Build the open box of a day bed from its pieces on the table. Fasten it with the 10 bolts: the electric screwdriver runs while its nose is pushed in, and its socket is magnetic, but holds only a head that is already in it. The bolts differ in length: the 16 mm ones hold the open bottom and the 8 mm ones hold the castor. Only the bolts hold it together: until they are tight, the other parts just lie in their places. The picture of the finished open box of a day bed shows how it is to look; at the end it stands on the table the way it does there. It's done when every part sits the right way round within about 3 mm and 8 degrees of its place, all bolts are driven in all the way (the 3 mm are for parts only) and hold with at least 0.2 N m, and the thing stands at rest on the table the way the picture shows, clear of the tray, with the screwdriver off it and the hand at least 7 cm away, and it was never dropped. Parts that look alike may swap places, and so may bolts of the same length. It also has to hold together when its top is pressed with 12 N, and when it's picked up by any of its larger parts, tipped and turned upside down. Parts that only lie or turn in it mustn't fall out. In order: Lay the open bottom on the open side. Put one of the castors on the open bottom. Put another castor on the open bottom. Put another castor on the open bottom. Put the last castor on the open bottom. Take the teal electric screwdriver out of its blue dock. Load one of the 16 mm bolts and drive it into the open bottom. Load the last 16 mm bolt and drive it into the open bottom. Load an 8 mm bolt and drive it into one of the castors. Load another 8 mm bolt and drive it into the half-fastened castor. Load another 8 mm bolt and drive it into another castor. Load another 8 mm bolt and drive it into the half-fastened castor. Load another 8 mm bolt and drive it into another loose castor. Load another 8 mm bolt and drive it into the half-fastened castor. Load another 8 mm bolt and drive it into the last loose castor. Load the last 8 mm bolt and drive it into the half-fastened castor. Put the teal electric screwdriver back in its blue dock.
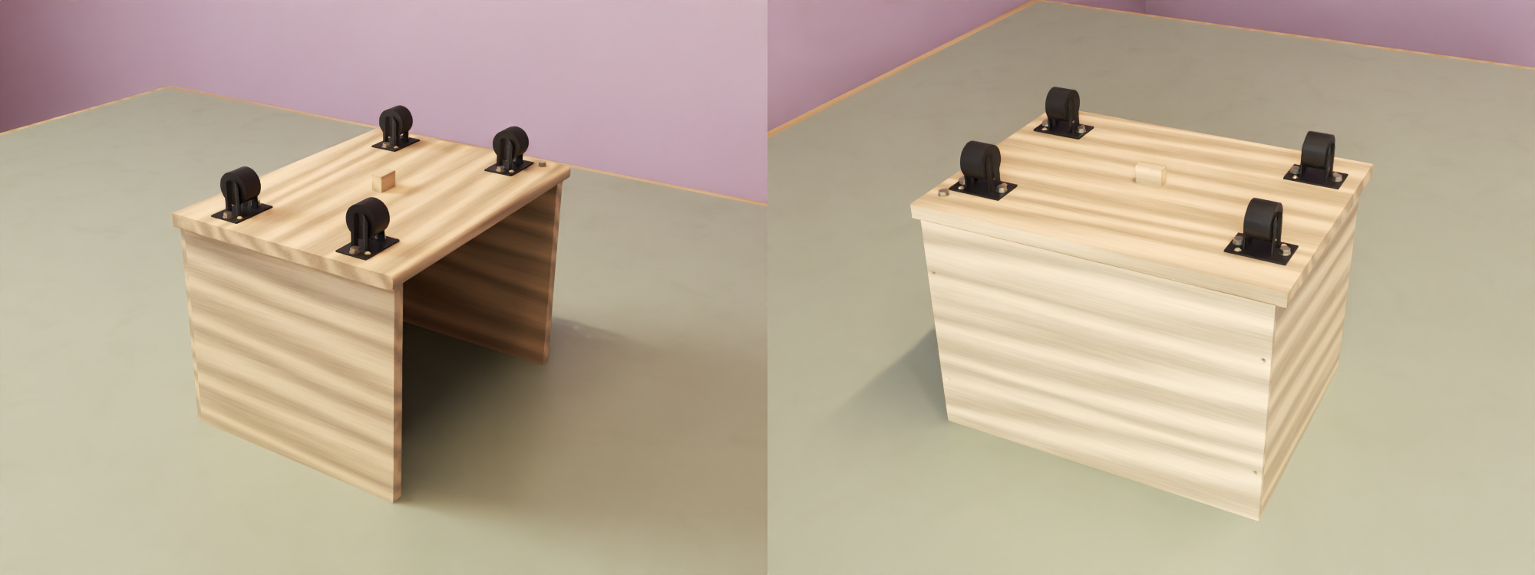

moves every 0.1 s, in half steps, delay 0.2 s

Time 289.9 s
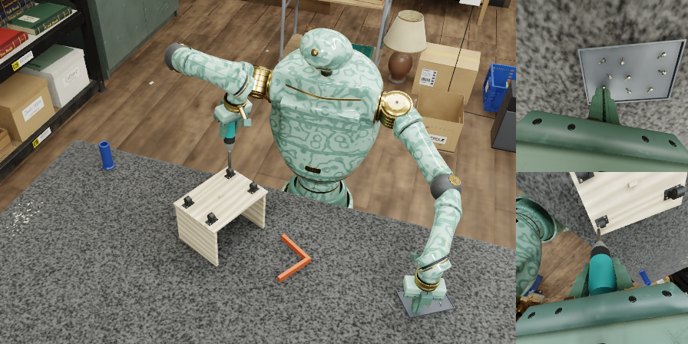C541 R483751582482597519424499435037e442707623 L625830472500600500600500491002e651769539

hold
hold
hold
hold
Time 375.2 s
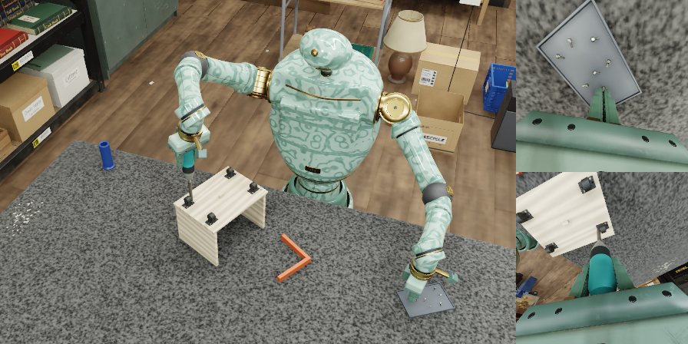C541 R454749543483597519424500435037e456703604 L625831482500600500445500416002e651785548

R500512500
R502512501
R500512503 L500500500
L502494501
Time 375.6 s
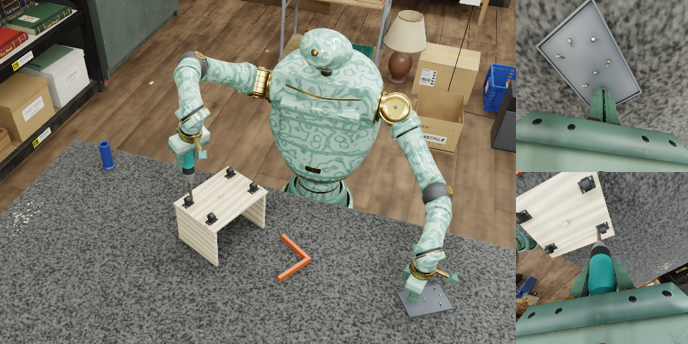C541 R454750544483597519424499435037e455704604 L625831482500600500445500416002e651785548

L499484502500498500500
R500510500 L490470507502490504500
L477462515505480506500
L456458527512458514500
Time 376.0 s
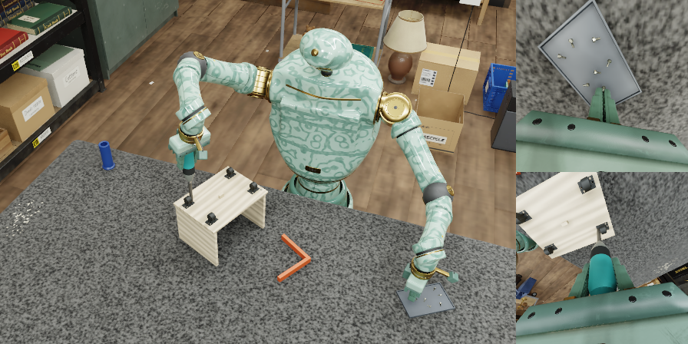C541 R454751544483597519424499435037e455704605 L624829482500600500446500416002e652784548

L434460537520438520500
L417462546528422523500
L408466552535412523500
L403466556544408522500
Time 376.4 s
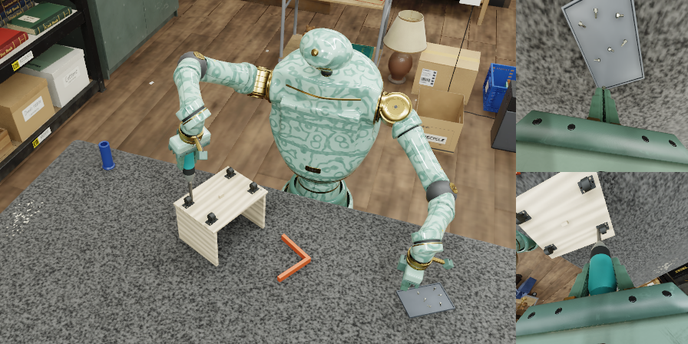C541 R454751544483597519424499435037e455704604 L616821487490599506471503404002e653782547

L405466557548410519500
L403464556553412516500e500496497
R499510502 L403464556559414513500
L404464554565418509500
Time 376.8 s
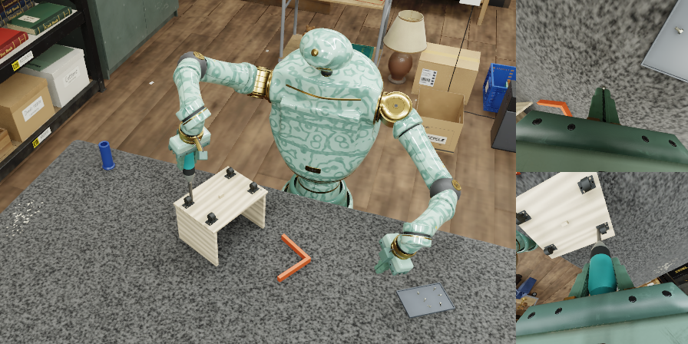C541 R454751544483597519424499435037e455704604 L594814500465591521538534414002e654778545

L406462556569422507500
L403462556575426505500
L404462554578432502500e486514499
L406462556582436500500
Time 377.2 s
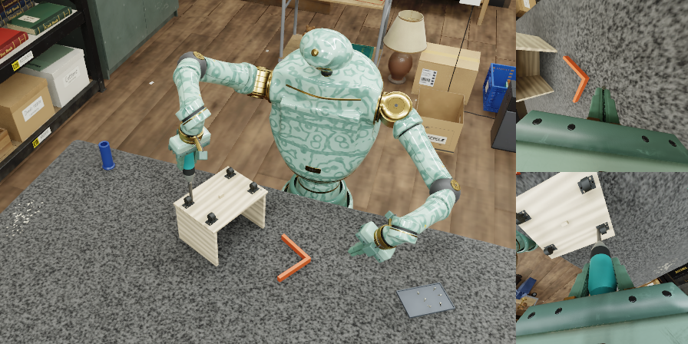C541 R454751544483597519424499435037e455705605 L574806511444576534571565472002e653778544

L406460556586440497500
R500510500 L405460557591446494500
L406460556592452492500
L408458552589460493500
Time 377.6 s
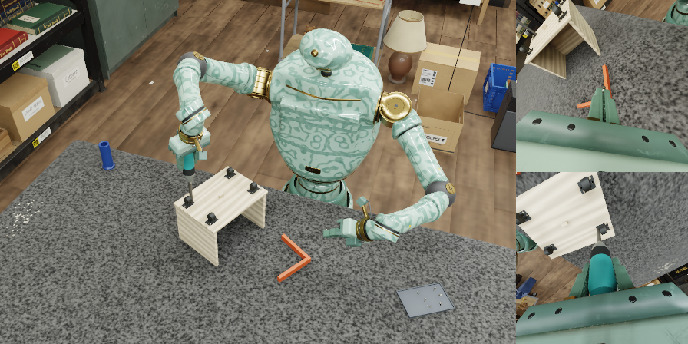C541 R454751544483597519424499435037e455705605 L554798523427553543569558544002e649781544

L417458546581468494500
R499510502 L429460540563476494500
L443466531545484495500
L464476519524492498500
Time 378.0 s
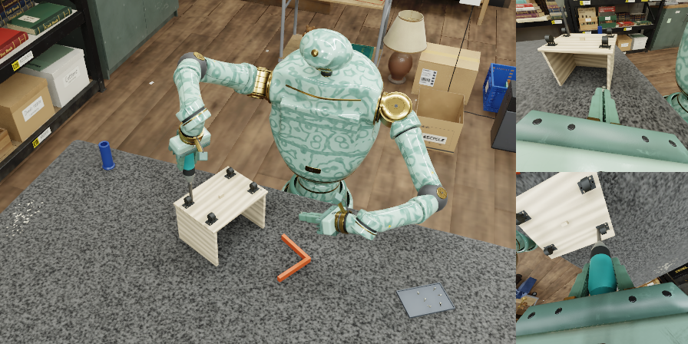C541 R454751544483597519424499435037e455705604 L536790533418529548554514583002e642784543

L480484510
L492492504
hold
hold
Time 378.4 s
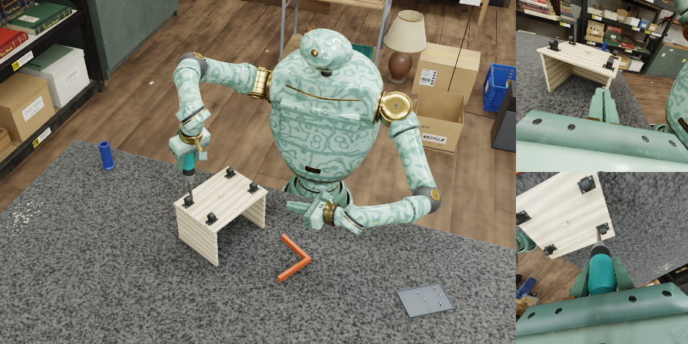C541 R454751544483597519424499435037e455705604 L529785537416524548550500587002e640784542

hold
R500510500
hold
hold
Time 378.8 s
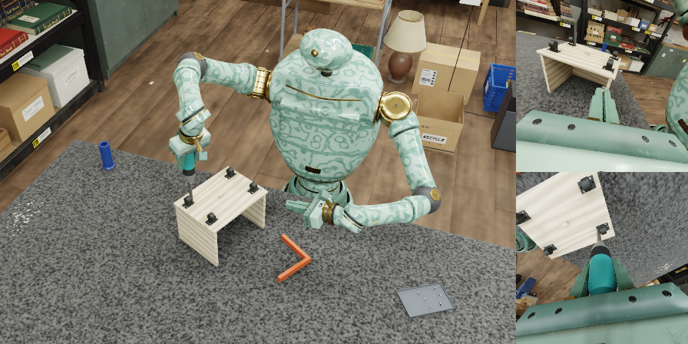C541 R454751544483597519424499435037e455705604 L529785537416524548550500587002e640784542

hold
hold
hold
hold
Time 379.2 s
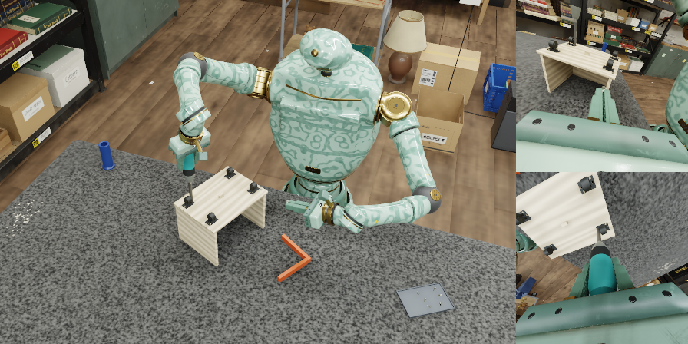C541 R454751544483597519424499435037e455705604 L529785537416524548550500587002e640784542

hold
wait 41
R499496502
R500454503
R505422504
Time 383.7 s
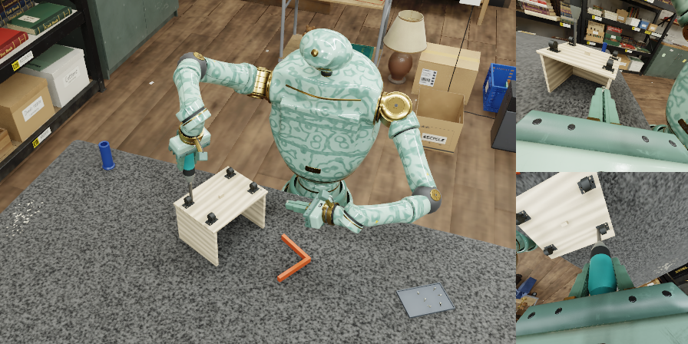C541 R454751544483597519424499435037e455704604 L529785537416524548550500587002e640784542

R512430504500498500500
R522462501500494500500
R537482497500490500500
R558484495500484500500
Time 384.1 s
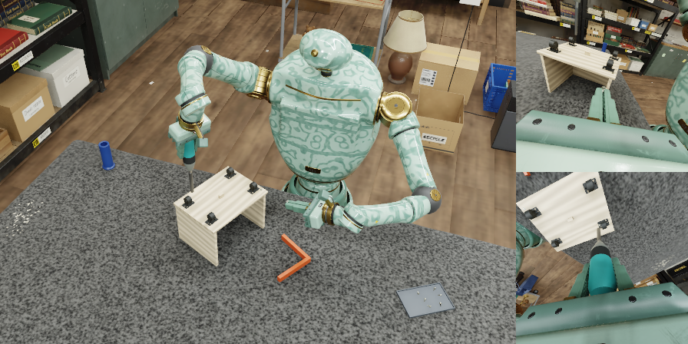C541 R456739544483597519425500434037e461698604 L529785537416524548550500587002e640784542

R585486495500478500500e517492490
R601492494500474500500 Le496506505
R606498493500470500500
R605500491500470500500
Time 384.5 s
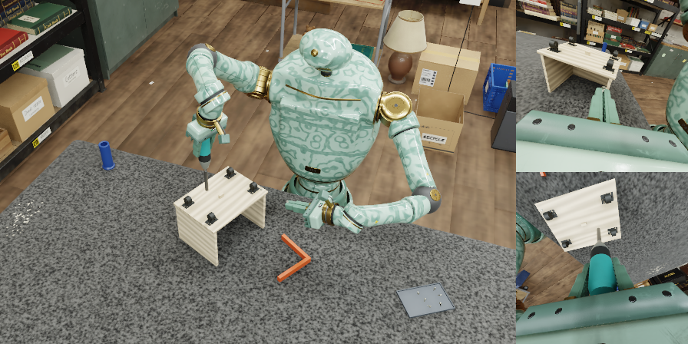C541 R472737542480597516436500423037e465696602 L529785537416524548550500587002e640784543

R607498491500470500500
R608498494500470500500
R608498494500470500500
R609500492500470497500
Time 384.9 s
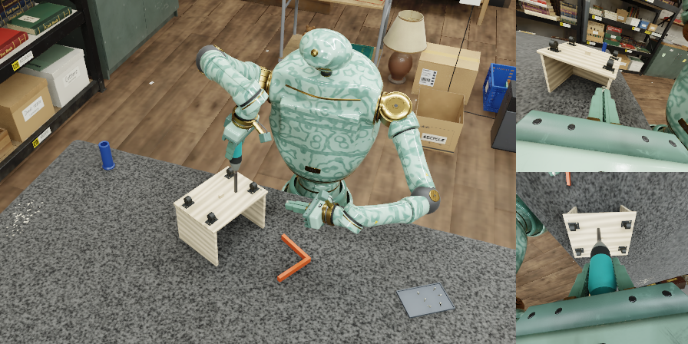C541 R494737540476596512454500411037e473695597 L529785537416524548550500587002e639785543

R606500490500470497500
R600500491500472500500
R586502493500476500500
R570504496498482499500
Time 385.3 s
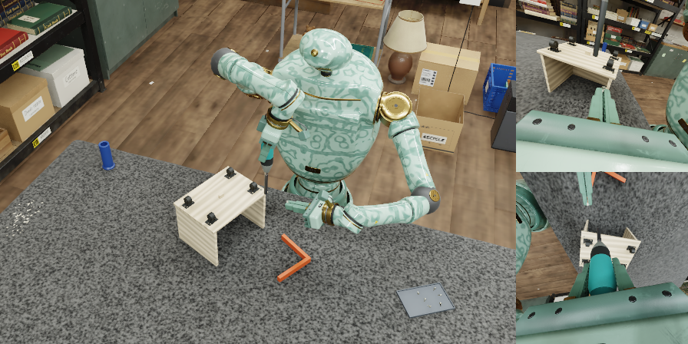C541 R514738539475597507472500404037e482694593 L529785537416524548550500587002e639785543

R544506497498488499500
R521506498
R510506500
hold
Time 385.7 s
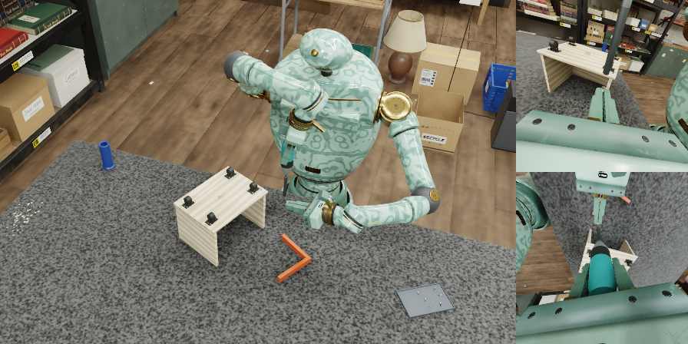C541 R526739538474597504483500401037e492694589 L529785537416524548550500587002e639785543

hold
hold
hold
hold
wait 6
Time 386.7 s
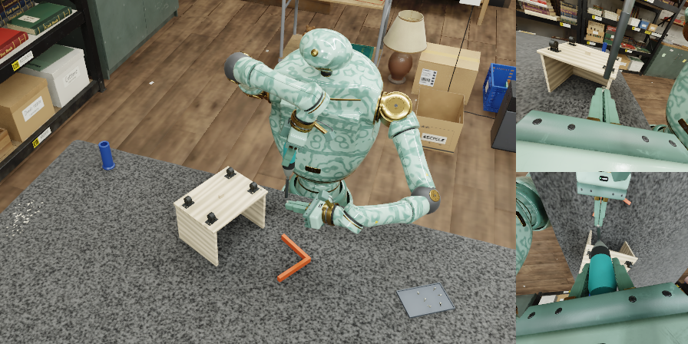C541 R527740537474597504483500401037e492695588 L529785537416524548550500587002e639785543

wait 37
R502500501
R504504501
R507506500
R508510499
R506510499
R503508500
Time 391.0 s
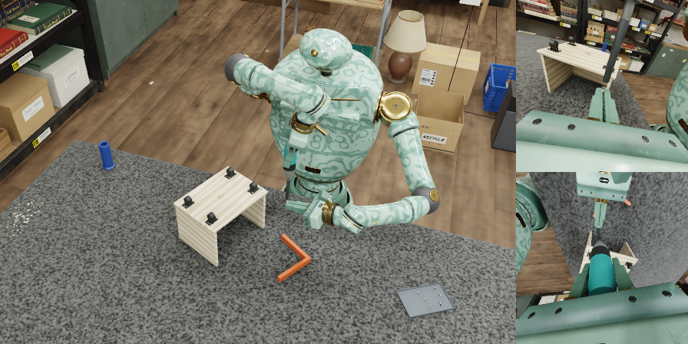C541 R528742537474597504483499401037e493696587 L529785537416524548550500587002e639785543

R500504500
R500502500
hold
R503498502
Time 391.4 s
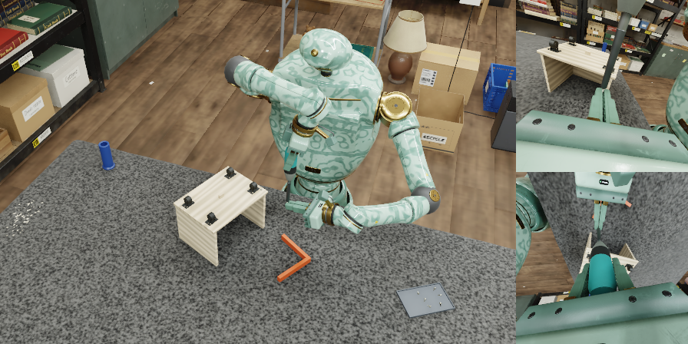C541 R528744537474597504483500401037e493697587 L529785537416524548550500587002e639785543

R503498507
R498498506
R496498502
R500498497
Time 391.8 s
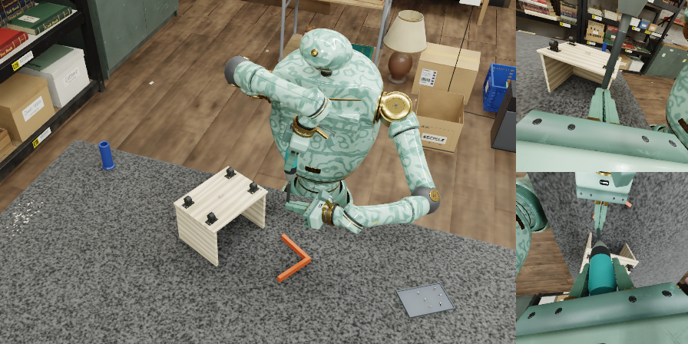C541 R528744537474597504483499401037e493697587 L529785537416524548550500587002e639785543

R504498498
R506498505
R504498508498510499500
R501498506500526497500 L499496502
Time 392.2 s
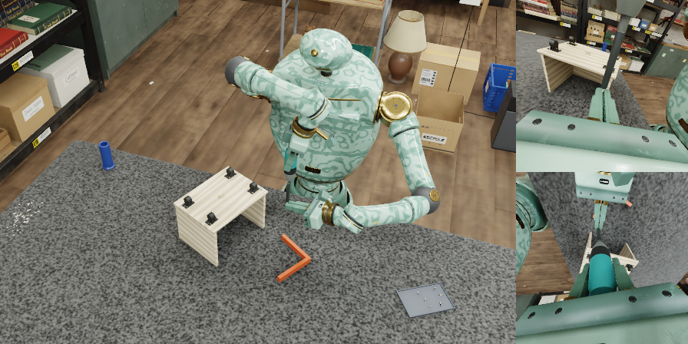C541 R528744537474596504483500401037e493697587 L529785537416524548550500587002e639785543

R500500503501544498500
R502500504501554498500
R504500505501562498500e501518488
R503498507500566497500
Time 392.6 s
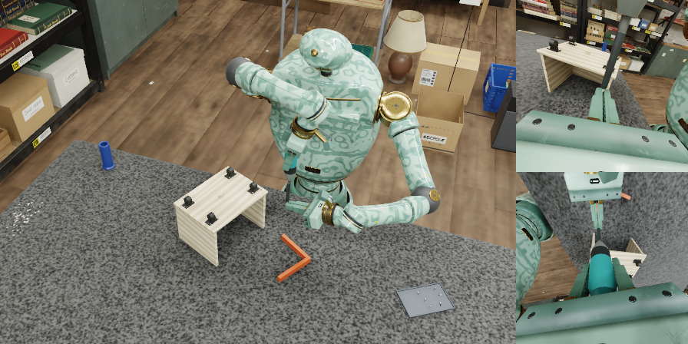C541 R528744537476596511456499410037e494698586 L529785537416524548550500587002e639784543

R504498505500570497500
R506498505500572500500
R506498505500574500500
R506498505500572500500
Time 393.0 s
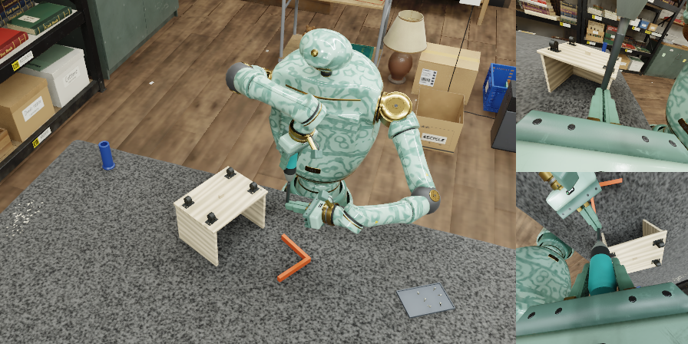C541 R529744538484597521418499442037e494701583 L529785537416524548550500587002e639785543

R505498504500568497500
R505498504500562497500
R505498504501554498500
R503498502501544498500
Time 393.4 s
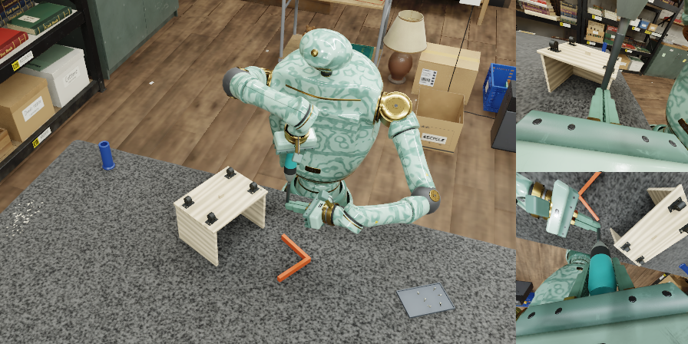C541 R530744538496597525401499489037e490705582 L529785537416524548550500587001e639785543

R503498502500532500500
R502498501500522500500
R502498501500512500500
hold
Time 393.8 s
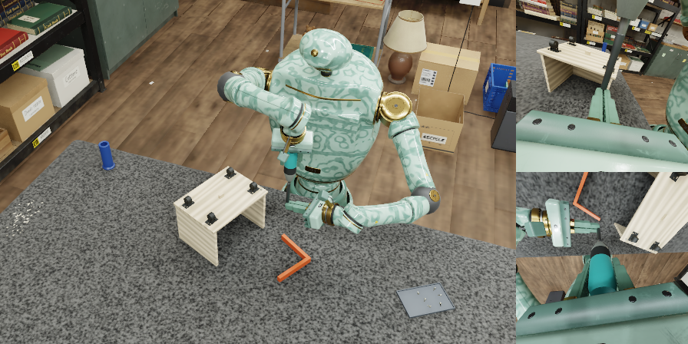C541 R531744538503597525401499514037e487707582 L529785537416524548550500587001e639785543

hold
hold
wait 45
L500500503500500500514
L500500503500500500510
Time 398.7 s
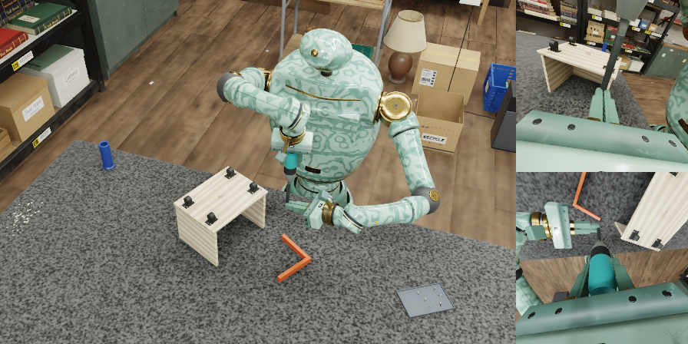C541 R531744538503597525401499516037e487708581 L529785537416524548550500587001e639785543

hold
hold
R500494503
R500488503
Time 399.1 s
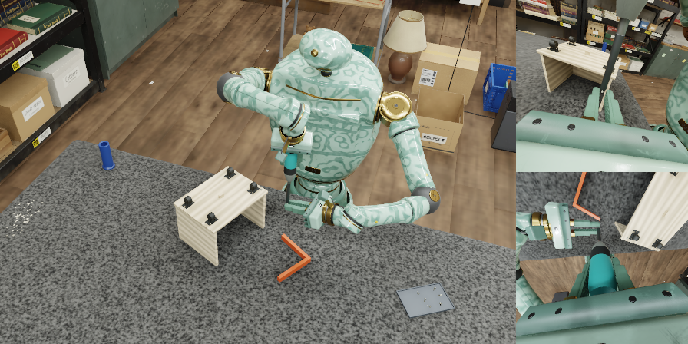C541 R531744538504597525401499516037e487708581 L529785537416524548550500587011e639785543

R496478502 L503500500
R484470501500496500500 L508502496
R468466499500492500500 L521508491497500500503
R446470500500484500500 L539516484491502499500
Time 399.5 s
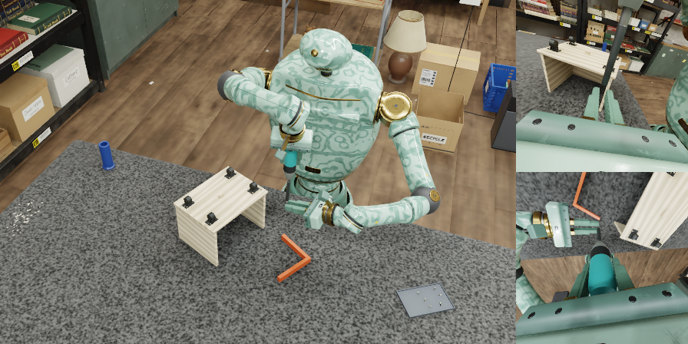C541 R529741538503597526401499515037e488705583 L530785536416524548550500587011e640785543

R426478501498478499500 L556522476481506496495
R408488501498472499500 L572526468467510494500
R401494500500470500500 L586530463456514493500
R398496501499468502500 L598532460447518491500
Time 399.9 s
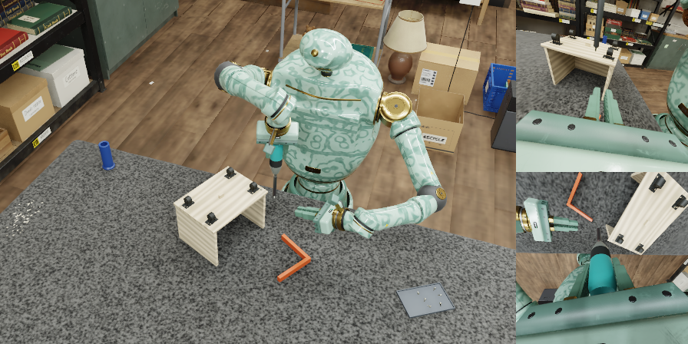C541 R515737538501597526400501500037e483701587 L541790531418532547553511584009e647783544

R398498501499468502500 L601532459445522490500
R397498500499468502500 L601532459445526488500
R398498498499470502500 L599532458446528486500
R398496498499468502500 L602532458449530485500
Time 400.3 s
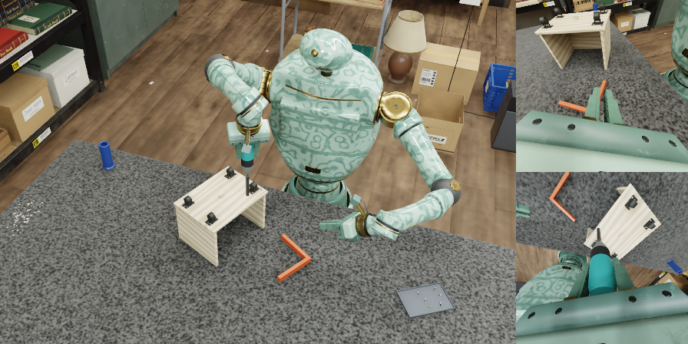C541 R493737538495597525403500477037e476698592 L561797523427555542566536566009e657776546

R398496498499468502500 L605532457449534485500
R398496498500468500500 L605530457450536484500
R398498498500470500500 L604530459454538482500
R401498498499470502500 L605530457457540481500
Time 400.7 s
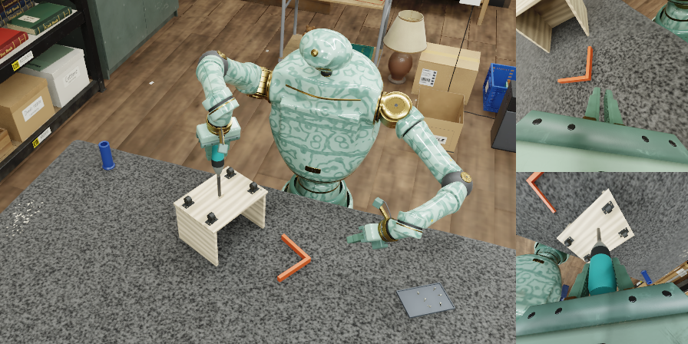C541 R472737537489597523410501456037e471698595 L583804513443575533581547533009e664771548

R407502499499472502500 L606530455458542480500
R423510501499476502500 L606528455460544476500e513496509
R446518503500482503500 L604528454463546476500
R473524503500490503500 L603526456466546475500
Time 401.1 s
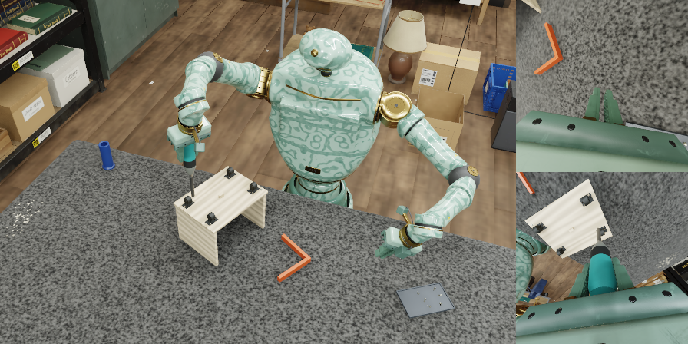C541 R452738537485597520421500439037e468700596 L605811504463590522592539494009e669769550

R492526504e473516510 L606528455470546473500
R500524507 L605528457471546472500
R503522507 L597530461475544472500
R504516505 L583536466480538476500
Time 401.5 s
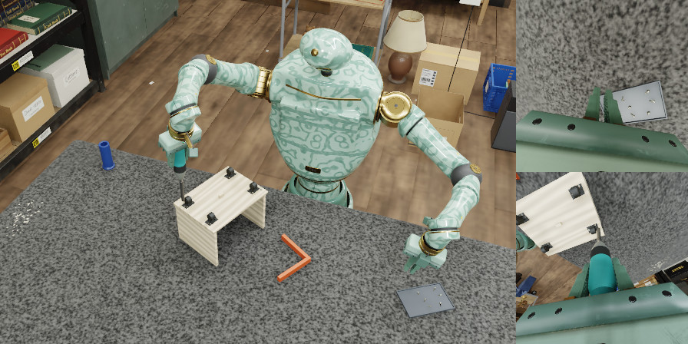C541 R449744538483597519424499435037e462703598 L627817495485598510588518457009e671769553

R503506502 L564540472486528482500
R503500502 L539538484491516489500
L520532492495508494500
L510524497
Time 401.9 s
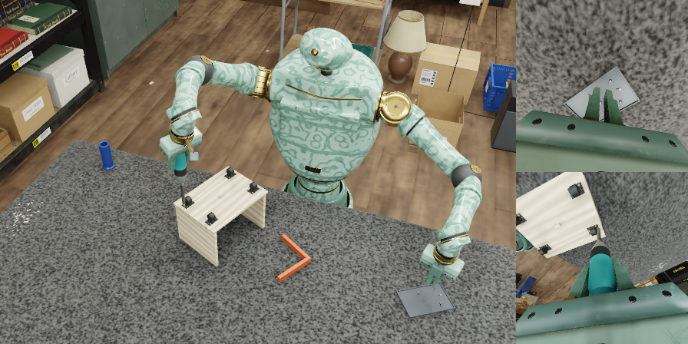C541 R449747538483597519424500435037e461704599 L641824489499600501578502438009e672771554

L503514500
L499506502
hold
hold
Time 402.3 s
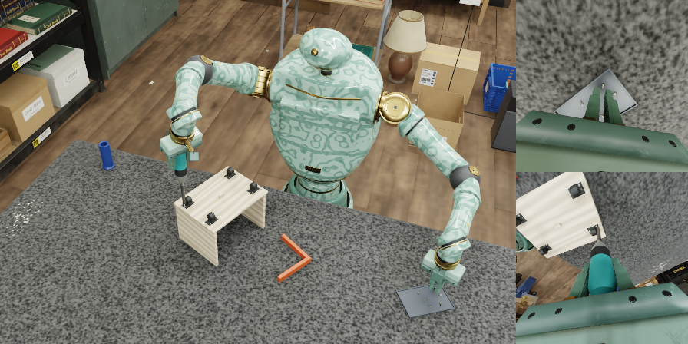C541 R449747538483597519424500435037e461704599 L642828489500600500578500437009e671772555

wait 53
R500498503 L500502500
R500500503 L500504500
R502502504 L502508501
R503502502 L500510503500498500500
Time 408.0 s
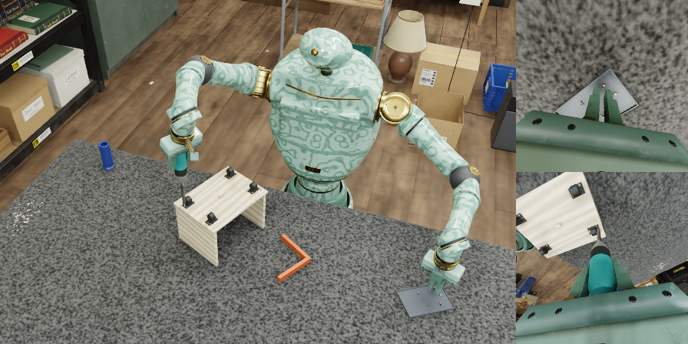C541 R449747538483597519424500435037e460704599 L642829488500600500578500437009e671773555

R502500501 L500508503
R500500500 L499506502500498500491
R502498501
R503498502
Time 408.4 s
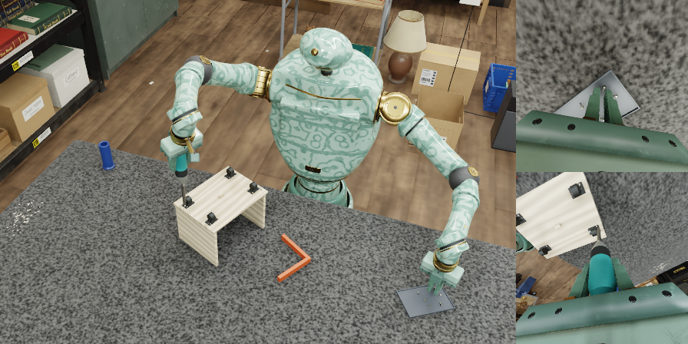C541 R449748538483597519424500435037e460705599 L642831489500600500578500438009e671774555

hold
R501498506
R496498505
R493498503 L502500501
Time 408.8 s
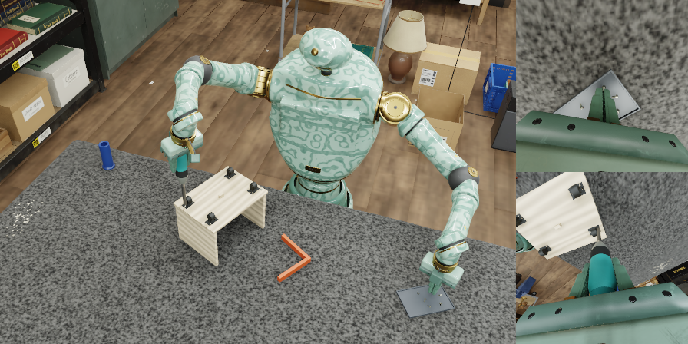C541 R450748538483597519424500435037e459704600 L642831489500600500578500438002e671774555

R497498498
R501498496
R505498496
R507496500
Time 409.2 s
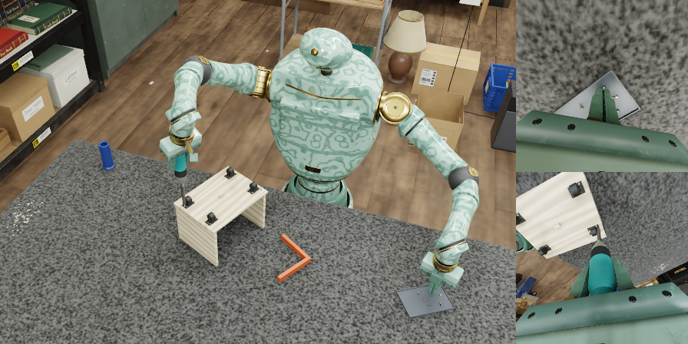C541 R449749538484597520424500435037e460705599 L642831489500600500578500438002e671774555

R505496504
R500498503
hold
R500498500498500499500
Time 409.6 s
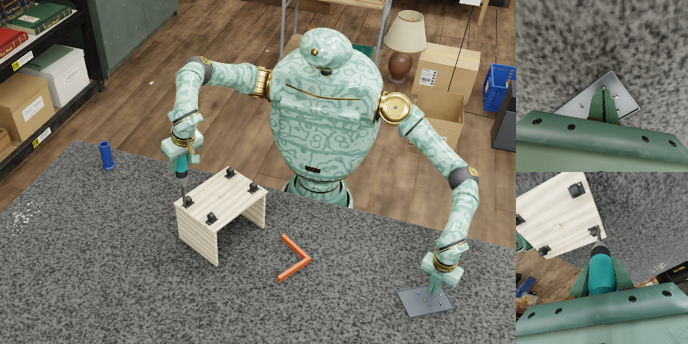C541 R449749538483597520424499435037e460705599 L642831489500600500578500438002e671774555

hold
R502496501
hold
hold
